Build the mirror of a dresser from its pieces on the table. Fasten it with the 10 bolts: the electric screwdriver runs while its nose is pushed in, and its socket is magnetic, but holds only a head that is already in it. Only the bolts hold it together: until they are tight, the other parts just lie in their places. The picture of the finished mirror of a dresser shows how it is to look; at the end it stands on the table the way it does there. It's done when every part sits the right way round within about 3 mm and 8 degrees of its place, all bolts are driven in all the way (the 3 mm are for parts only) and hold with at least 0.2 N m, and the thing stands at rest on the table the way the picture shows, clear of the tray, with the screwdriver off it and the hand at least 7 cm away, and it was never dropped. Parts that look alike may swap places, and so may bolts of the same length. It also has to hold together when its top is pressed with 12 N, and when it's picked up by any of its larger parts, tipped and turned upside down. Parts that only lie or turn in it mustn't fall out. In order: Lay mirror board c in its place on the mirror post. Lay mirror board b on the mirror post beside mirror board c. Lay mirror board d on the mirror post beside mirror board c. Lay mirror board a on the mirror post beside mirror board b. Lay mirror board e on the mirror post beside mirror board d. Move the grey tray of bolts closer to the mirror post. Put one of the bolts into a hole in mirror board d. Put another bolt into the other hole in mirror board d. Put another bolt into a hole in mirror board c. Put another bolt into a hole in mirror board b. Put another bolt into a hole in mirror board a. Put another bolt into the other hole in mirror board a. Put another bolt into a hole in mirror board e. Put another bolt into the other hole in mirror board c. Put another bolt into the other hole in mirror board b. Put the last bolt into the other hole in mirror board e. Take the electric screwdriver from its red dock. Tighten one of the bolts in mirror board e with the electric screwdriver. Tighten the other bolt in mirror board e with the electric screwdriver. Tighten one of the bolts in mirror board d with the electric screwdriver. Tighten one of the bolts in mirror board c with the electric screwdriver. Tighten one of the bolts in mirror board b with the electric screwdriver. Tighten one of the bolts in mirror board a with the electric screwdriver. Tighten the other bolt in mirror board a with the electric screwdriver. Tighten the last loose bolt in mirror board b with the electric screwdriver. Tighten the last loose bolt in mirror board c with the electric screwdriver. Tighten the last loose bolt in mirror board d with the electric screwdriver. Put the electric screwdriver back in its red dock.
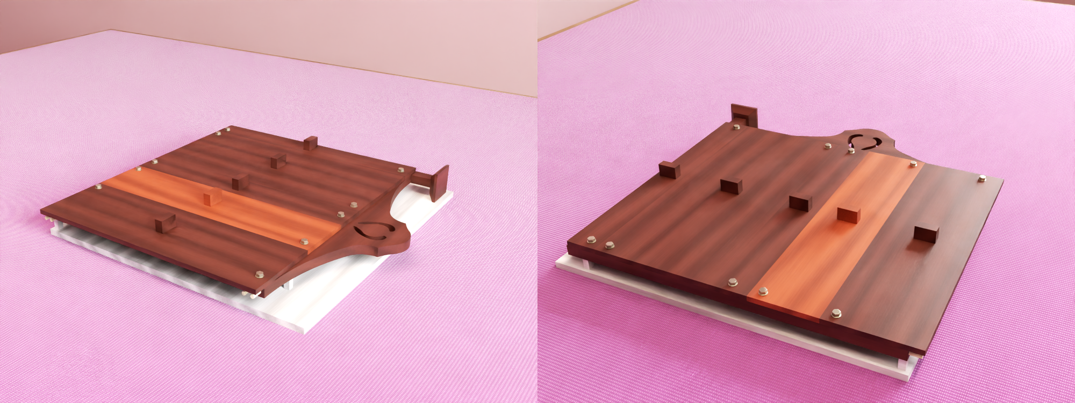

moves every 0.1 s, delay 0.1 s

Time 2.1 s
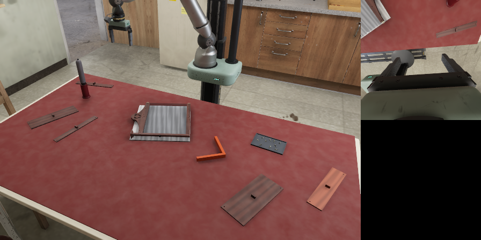C535 R418640634502600499408502540110e499568670

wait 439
R500500500500500500493
R496503501
R491506502499499500476
R482512505498498501500
R476517507497497502460
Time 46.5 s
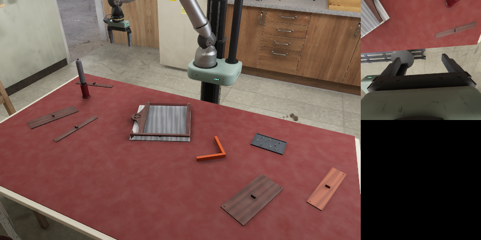C535 R416641634502600498408502539110e497569670

R470523507497497501478
R467527508497497501486
R466531508497496502500
R468533507497496502490
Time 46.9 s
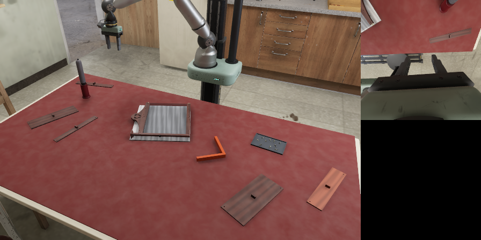C535 R404651638500600494406502535056e487575671

R470534506496497502500
R470535508496497502490
R469535509497497502500
R468536508497497501495
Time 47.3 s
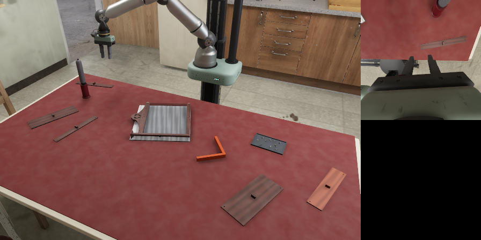C535 R392664641499599489405502530036e475585672

R469536508497497501500
R471538508497497502500
R473539505497497502500
R473539504497498501500
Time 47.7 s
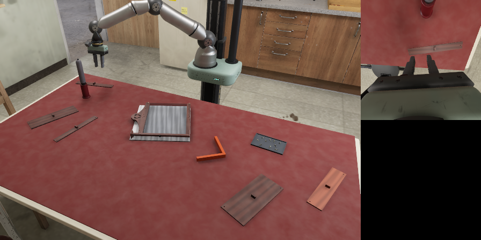C535 R376683645498599484403502524031e462600674

R476538504497498501500
R481536505498498501503
R486530505499499501500
R490525504499499501496
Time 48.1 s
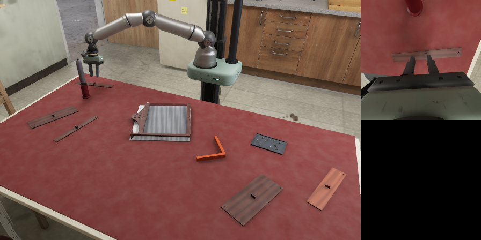C535 R366700648497598480402502521034e453618676

R494516502
R498509501
R500504499
hold
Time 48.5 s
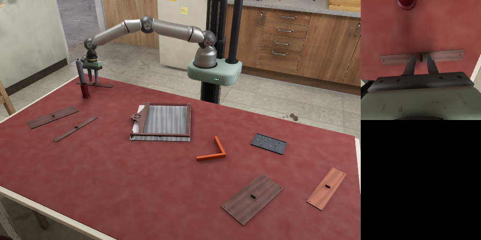C535 R363708649497598479402501520030e450626676

hold
hold
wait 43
R500502500
R499505500
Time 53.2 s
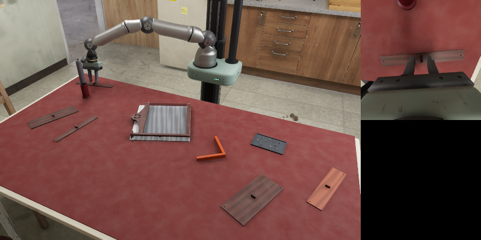C535 R363708649497598479402501520030e450626676

R499507500
R500507500
R500505500
R500503500
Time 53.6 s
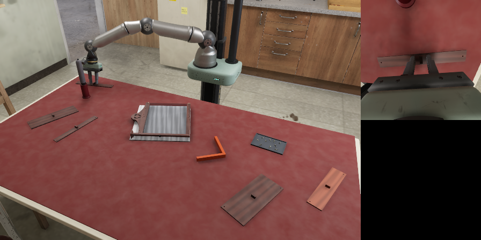C535 R363711649497598479402501520030e450627676

hold
R500500500500500500470
hold
hold
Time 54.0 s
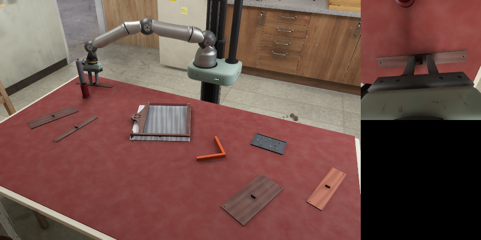C535 R363711649497598479402501520015e450628676

hold
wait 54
R500498500
R500495500
R501490499
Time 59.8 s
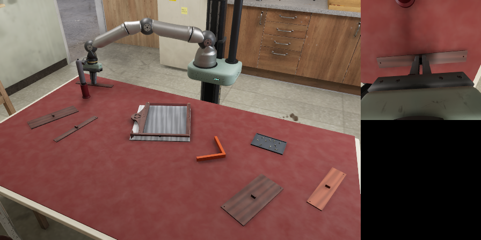C535 R363711649497598479402501520007e450628676

R502485498
R506481495
R511479491
R519480485500499499500
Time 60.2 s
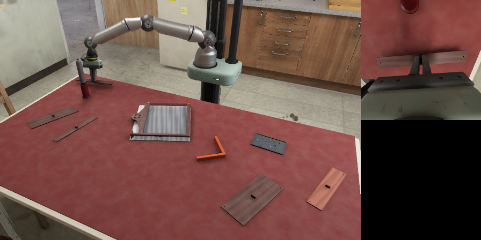C535 R365704647497598479402501520007e451623676

R528483479500498499500
R533485474
R536485471500499500500
R536486471500498500500
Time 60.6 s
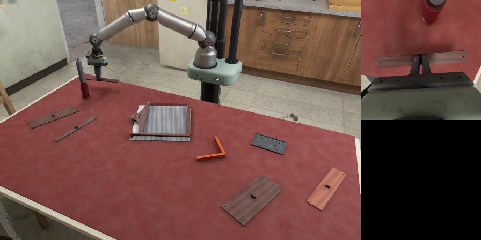C535 R377696637497598479402501518007e458607673

R536487471
R536488471500498499500
R536490471
R536494471500499500500
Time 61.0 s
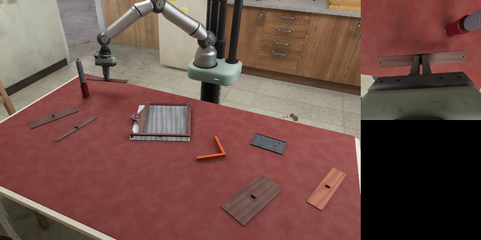C535 R393691623498598479401501516007e468594668

R536496471499498500500
R536497470
R536498469500498500500
R536498468
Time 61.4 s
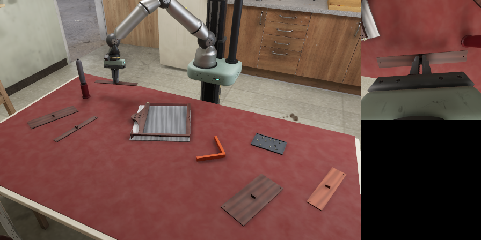C535 R409689610498598478401501514007e476586663

R535498469500499500500
R536499469500498499500
R536499469
R536499470500498500500
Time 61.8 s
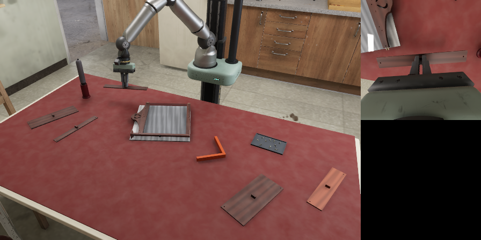C535 R425688596499598478401501511007e484581657

R536499469
R536499469500498500500
R536499470
R536499471499499500500
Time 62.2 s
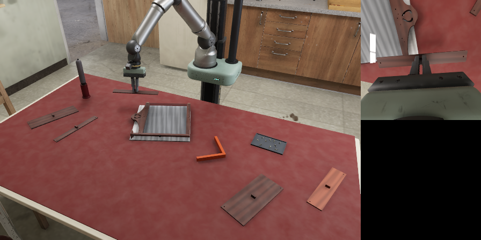C535 R441688582499598479400501508007e491579650

R538501471499498500500
R538504471
R537508470500498500500
R536510470
